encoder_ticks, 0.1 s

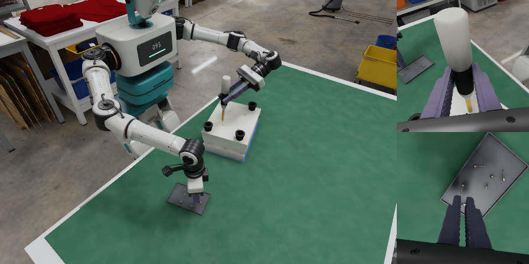R joints 84 33 -92 50 -89 81 154, 615 -317 54, 2 4 -100, -68 73 2, 8. L joints 78 31 -71 66 -42 88 -80, 484 35 245, -39 -80 -46, -90 43 0, 29. Torso joints 314. Base. Camera 916 -694 840, -45 58 -68, 79 61 0
3003,2425,1007,2614,1036,2972,3797,8,2941,2401,1239,2799,1569,3047,1135,29,314,0,0,2048

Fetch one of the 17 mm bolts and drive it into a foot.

3003,2409,999,2592,1027,2978,3832,13,2941,2402,1239,2799,1570,3047,1135,0,314,0,0,2048
